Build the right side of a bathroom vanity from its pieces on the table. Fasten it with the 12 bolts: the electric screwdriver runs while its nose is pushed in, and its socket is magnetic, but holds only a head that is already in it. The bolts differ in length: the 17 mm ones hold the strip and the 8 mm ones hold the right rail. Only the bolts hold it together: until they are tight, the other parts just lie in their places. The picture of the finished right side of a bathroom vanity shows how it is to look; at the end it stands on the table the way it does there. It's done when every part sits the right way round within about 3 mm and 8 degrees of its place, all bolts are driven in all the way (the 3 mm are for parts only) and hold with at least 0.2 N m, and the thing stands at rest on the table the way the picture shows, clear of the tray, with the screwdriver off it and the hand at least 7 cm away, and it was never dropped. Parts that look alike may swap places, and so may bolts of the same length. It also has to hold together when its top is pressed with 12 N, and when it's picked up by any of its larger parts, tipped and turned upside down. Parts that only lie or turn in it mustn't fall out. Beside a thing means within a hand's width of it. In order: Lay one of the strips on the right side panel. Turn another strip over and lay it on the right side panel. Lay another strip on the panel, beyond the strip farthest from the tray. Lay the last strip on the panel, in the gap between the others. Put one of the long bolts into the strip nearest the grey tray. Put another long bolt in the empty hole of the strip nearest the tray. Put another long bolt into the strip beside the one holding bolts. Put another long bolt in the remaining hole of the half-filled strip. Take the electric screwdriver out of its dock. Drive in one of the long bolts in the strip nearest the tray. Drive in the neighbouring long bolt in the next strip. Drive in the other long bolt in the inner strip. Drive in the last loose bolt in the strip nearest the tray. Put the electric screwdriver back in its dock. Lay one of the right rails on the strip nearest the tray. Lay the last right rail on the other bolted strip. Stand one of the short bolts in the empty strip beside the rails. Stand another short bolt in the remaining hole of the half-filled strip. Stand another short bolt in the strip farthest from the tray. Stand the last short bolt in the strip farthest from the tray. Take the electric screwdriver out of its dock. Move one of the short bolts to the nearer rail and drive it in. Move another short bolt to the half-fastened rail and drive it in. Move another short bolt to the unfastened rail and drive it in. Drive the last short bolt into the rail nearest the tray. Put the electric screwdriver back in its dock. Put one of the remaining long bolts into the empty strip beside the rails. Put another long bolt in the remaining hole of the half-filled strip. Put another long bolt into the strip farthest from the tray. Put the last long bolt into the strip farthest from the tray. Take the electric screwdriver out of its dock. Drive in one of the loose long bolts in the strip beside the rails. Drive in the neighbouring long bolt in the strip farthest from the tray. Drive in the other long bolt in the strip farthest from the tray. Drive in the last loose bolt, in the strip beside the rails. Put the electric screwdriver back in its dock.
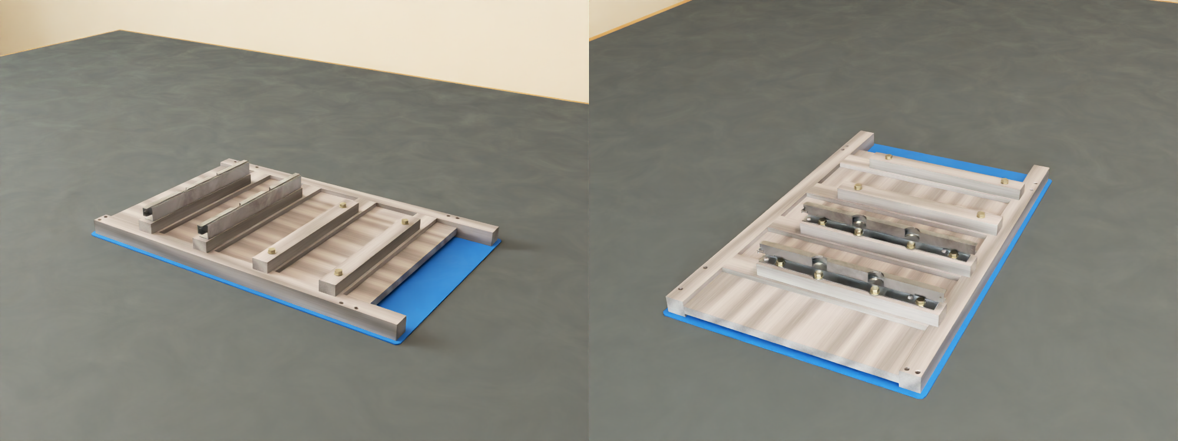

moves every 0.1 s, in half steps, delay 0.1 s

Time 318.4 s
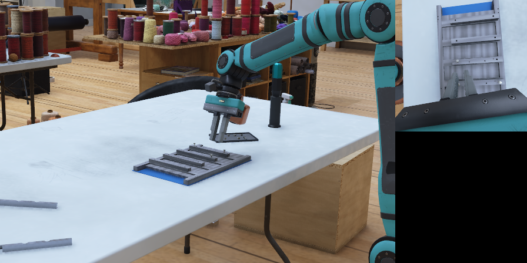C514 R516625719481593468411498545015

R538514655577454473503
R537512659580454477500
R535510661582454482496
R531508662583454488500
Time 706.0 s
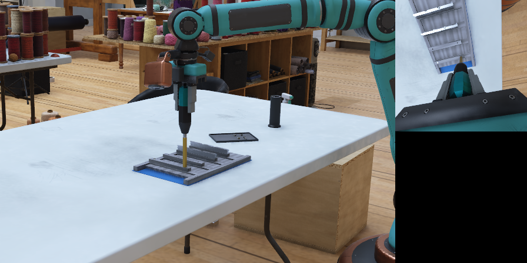C514 R492595683502600500580499440034

hold
hold
hold
hold
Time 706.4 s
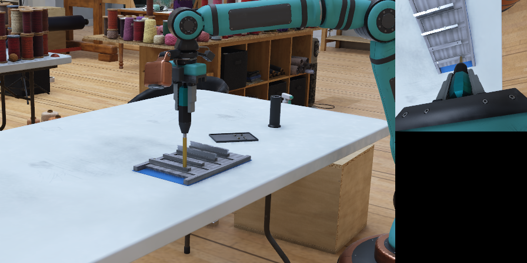C514 R492594683502600500580499440034

hold
hold
hold
hold
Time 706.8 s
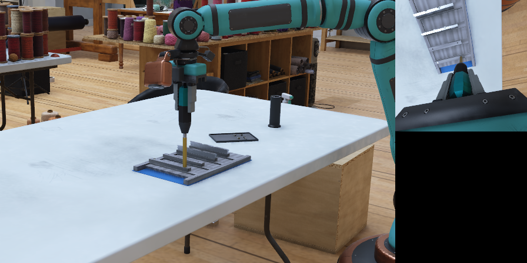C514 R492594683502600500580499440034

hold
R502494500
R504488501
R504476501
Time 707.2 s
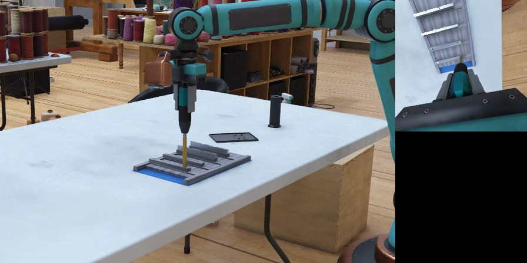C514 R492594683502600500580499440034

R504462501
R508454513
R513456532
R520466557
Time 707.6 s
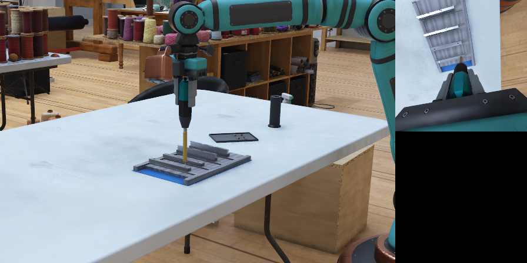C514 R493590684501600500580499440034

R525478576
R529488591
R530492595
R530494599
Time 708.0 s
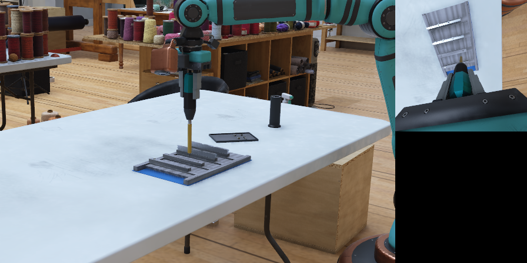C514 R496587695501600500580499440034

R532494600
R532494602
R532496602
R532496600
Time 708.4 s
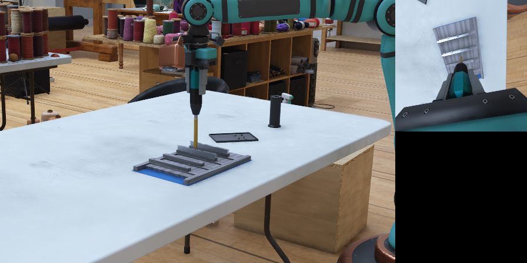C514 R500587711501600500580499440034

R532494598
R531496593500502500500
R528500587
R522506568
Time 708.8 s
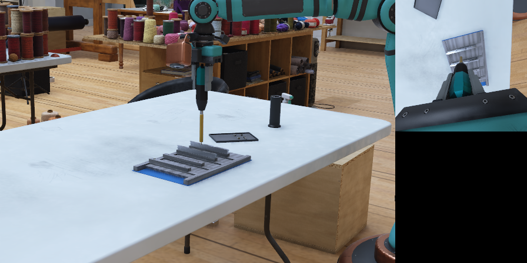C514 R504587726501600500580499439034

R514514542
R507514519
hold
R504502503
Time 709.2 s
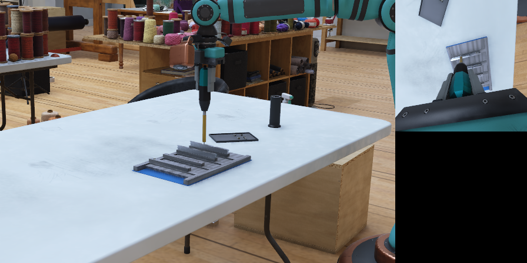C514 R506590733501600500579499439034

hold
hold
hold
hold
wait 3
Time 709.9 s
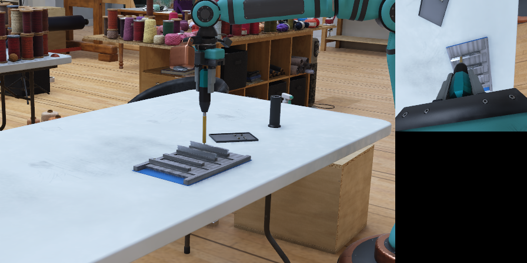C514 R506591733501600500579499439034

hold
hold
hold
hold
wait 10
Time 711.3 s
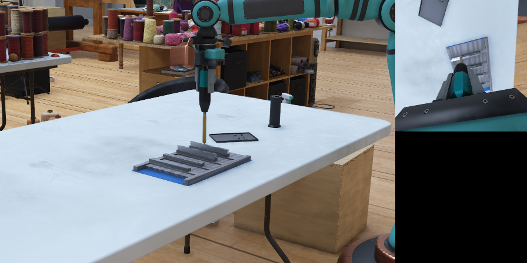C514 R506591733501600500579499439034

hold
hold
hold
hold
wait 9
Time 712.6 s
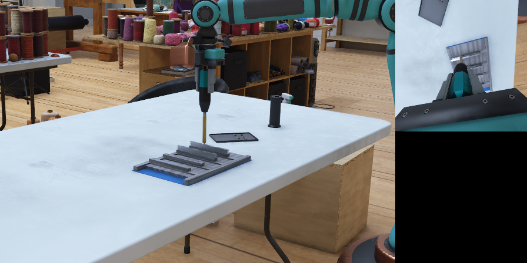C514 R506591733501600500579499439034

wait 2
R502496502
R502498502
R502502502
R502502502
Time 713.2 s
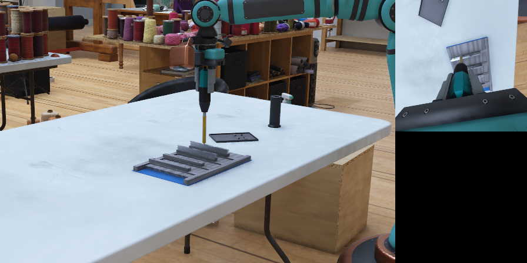C514 R506591733501600500579499439034

R500502500
hold
R502500498
R502500498
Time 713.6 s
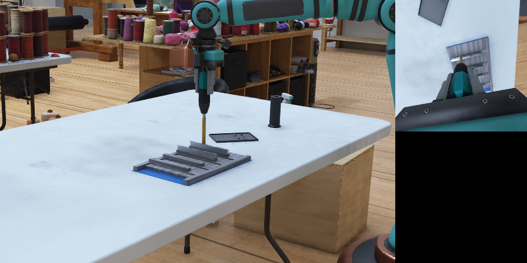C514 R506592733501600500579499439034

R504502499
R502502500
hold
R502500500
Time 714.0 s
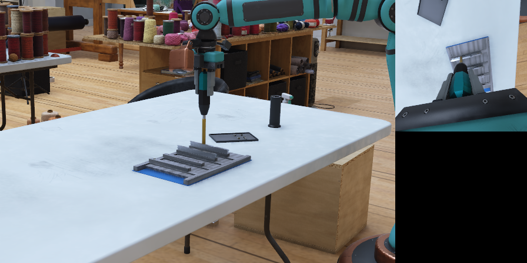C514 R506593733501600500579499439034

hold
R502498500
hold
R502498500
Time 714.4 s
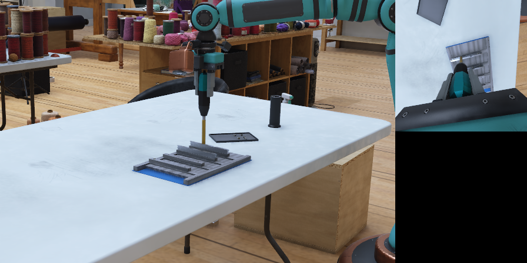C514 R506594733501600500579499439034

hold
hold
hold
hold
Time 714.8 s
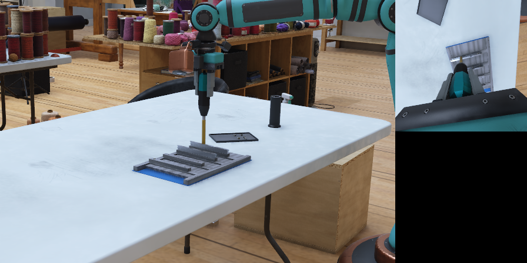C514 R506594733502600500579499439033

hold
hold
R502500500
hold
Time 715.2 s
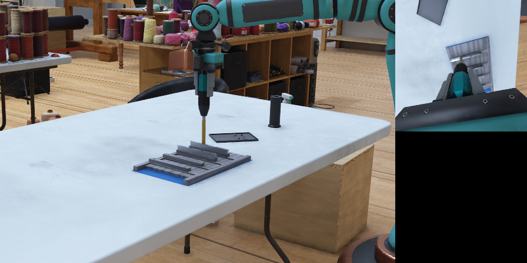C514 R506594733502600500579499439033

hold
R504500501
hold
hold
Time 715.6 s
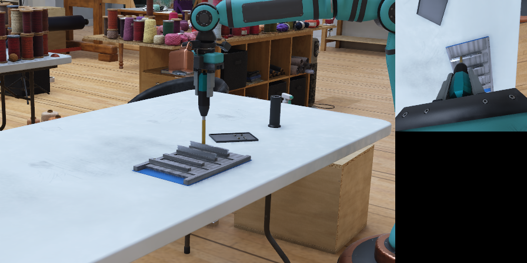C514 R506594733502600500579499439033

hold
hold
R502502500
hold
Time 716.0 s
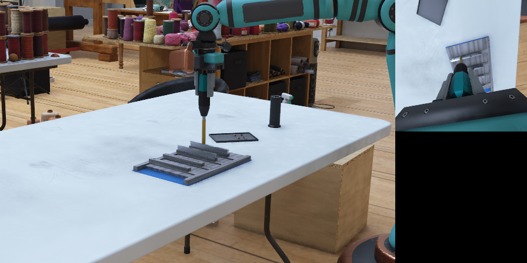C514 R506594733501600500579499439033

hold
hold
hold
hold
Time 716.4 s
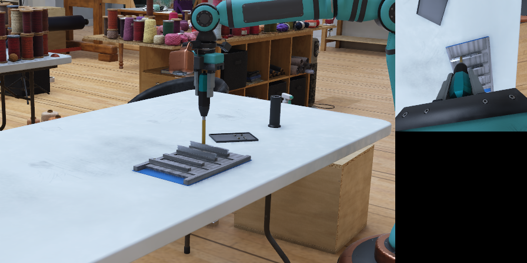C514 R506594733501600500579499439033

hold
R502502500
hold
hold
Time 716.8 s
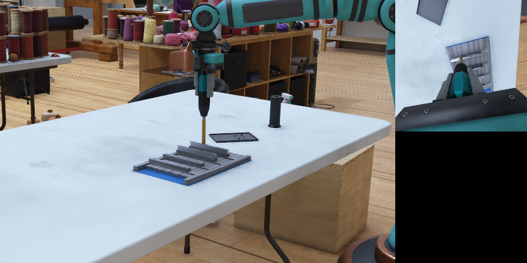C514 R506594733501600500579499439033

hold
hold
R502502500
hold
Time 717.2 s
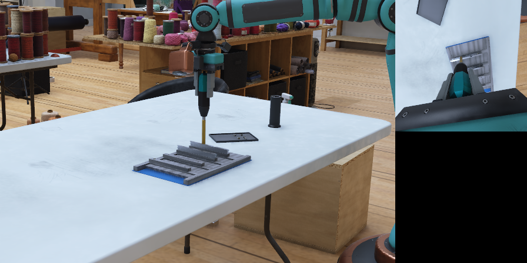C514 R506594733502600500579499439033

hold
R504502501
hold
hold
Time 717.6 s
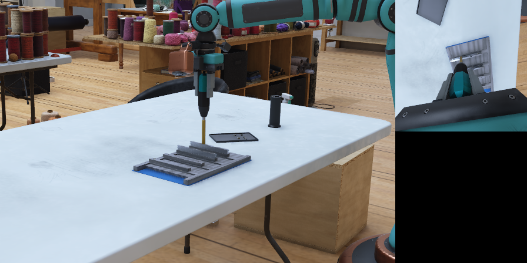C514 R506594733502600500579499439033

R502502502
hold
hold
hold
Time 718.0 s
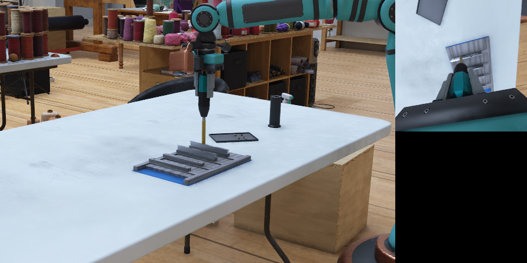C514 R506594733501600500579499439033

R504502501
hold
hold
R502502500
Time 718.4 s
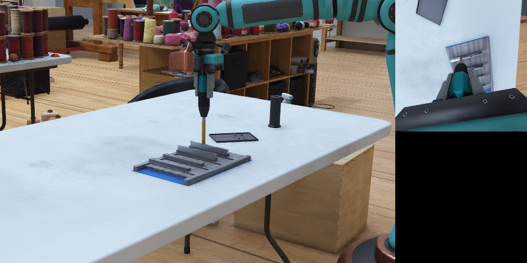C514 R506594733501600499579499439033

hold
hold
R504502501
hold
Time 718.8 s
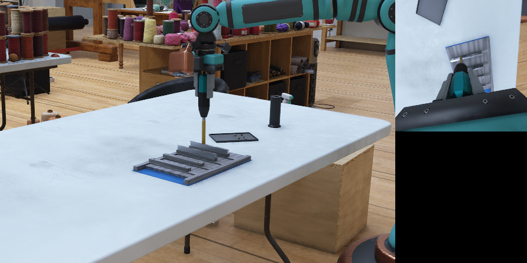C514 R506595733502600500579498439033

R504504501
hold
hold
hold
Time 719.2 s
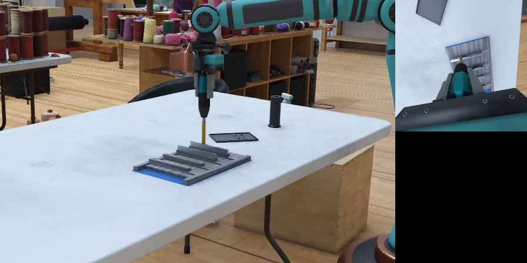C514 R506595733501600500579499439033

hold
hold
R502504502
hold
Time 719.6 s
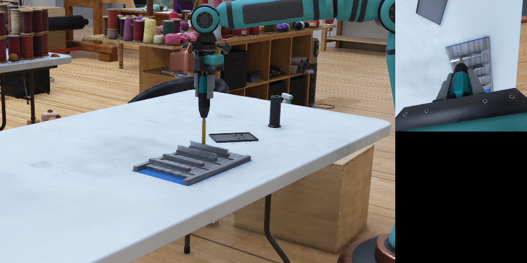C514 R506595733501600500579499439033

hold
hold
hold
hold
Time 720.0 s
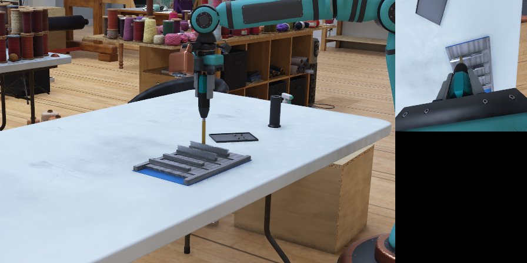C514 R506595733502600499579498439033

hold
hold
hold
hold
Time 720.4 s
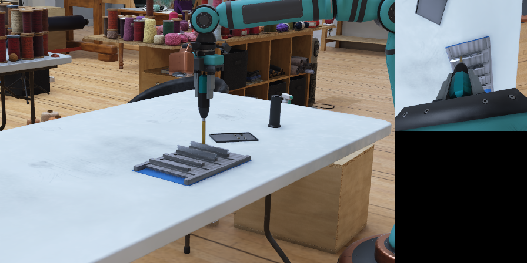C514 R506595733502600499579498439034

R504500501
R504498501
R504496501
R504494501
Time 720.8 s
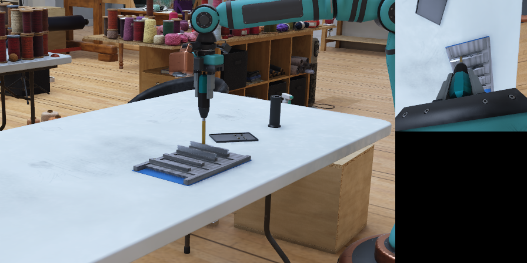C514 R506595733501600499579498439034

R502494500
hold
hold
hold
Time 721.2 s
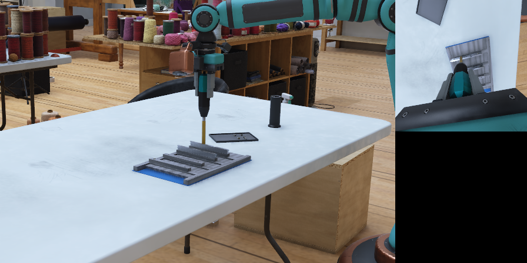C514 R506594733501600499579499439034

hold
hold
hold
hold
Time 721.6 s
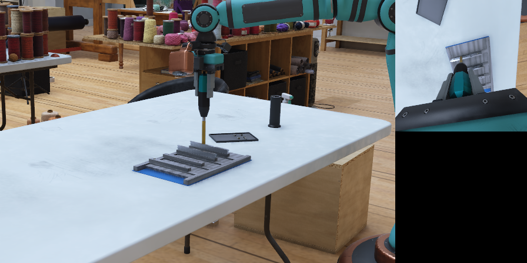C514 R506594733501600499579499439034

hold
hold
hold
hold
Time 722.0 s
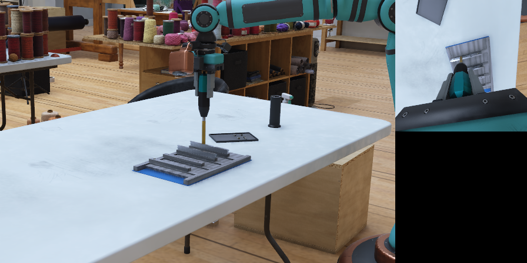C514 R506594733501600499579499439034

hold
hold
hold
R504498501500498500500
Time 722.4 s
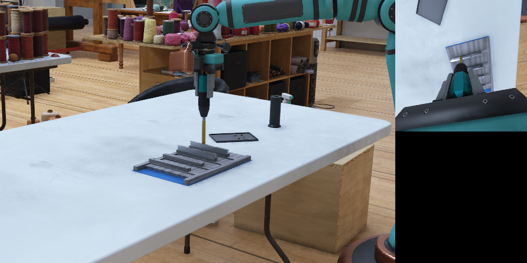C514 R506594733501600499579499439034

R504496501500494500500
R502494500500492500500
R502490500
R502486500
